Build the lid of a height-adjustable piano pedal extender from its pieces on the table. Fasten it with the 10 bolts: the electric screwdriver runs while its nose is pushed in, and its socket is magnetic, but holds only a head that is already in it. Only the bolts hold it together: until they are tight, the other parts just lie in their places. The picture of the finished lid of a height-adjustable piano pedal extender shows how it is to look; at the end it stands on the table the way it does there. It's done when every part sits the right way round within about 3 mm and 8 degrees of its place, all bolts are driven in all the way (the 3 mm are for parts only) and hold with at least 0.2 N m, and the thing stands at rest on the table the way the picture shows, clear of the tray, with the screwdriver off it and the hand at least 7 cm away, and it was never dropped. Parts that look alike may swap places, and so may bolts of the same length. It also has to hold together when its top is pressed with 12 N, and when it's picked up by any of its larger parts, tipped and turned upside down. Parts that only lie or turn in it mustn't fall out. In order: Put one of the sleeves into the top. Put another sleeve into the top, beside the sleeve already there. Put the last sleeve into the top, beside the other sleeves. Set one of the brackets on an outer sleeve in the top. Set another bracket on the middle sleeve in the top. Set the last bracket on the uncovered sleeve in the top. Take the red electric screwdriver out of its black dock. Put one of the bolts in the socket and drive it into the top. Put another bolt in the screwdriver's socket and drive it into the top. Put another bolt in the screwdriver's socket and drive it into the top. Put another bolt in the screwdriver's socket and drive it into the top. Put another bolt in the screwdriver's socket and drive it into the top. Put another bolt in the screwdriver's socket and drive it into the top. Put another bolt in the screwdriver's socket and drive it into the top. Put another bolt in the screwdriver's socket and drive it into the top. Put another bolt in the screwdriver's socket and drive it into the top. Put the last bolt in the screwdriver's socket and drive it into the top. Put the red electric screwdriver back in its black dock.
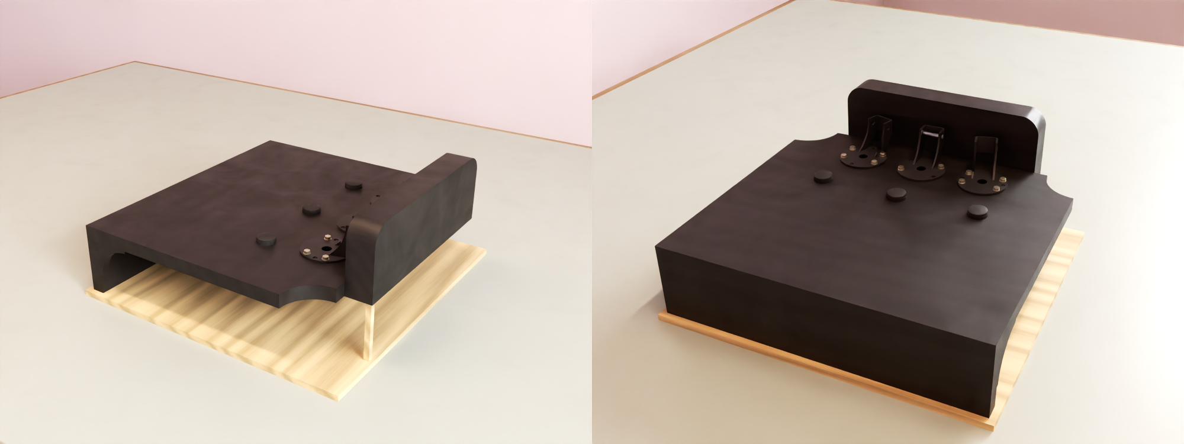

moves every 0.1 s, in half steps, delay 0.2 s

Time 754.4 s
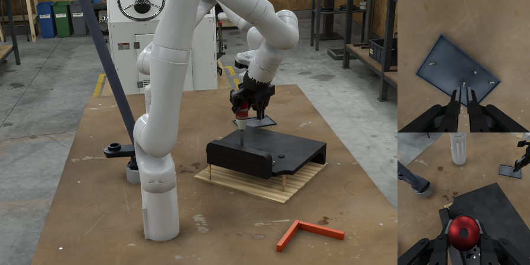C523 R530644637469582549585501553037e495532577 L557697756500600500559500581010e511584810

R500508500
hold
hold
hold
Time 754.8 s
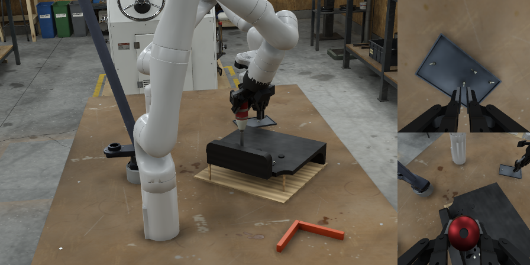C523 R530644637469582549585501553037e495532577 L557697756500600500559500581010e511584810

hold
hold
hold
hold
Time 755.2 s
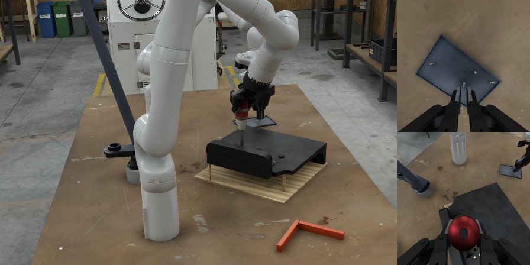C523 R530644637469582549585501553037e495532577 L557697756500600500559500581010e511584810

hold
hold
R500508500
hold
